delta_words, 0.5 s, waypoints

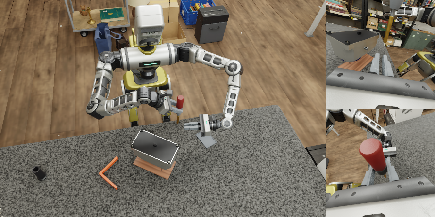R 101 954 734, 78 61 15, 19 1 -98, 32. L 153 1112 731, -99 16 -1, -1 1 100, 9. Base. Camera 1316, 2 79 61, 100 -3 0

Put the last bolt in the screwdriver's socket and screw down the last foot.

R left 111 up 24 near 18 tipaway 0 close 32 L left 1 up 96 near 48 ccw 1 open 1 B500500500
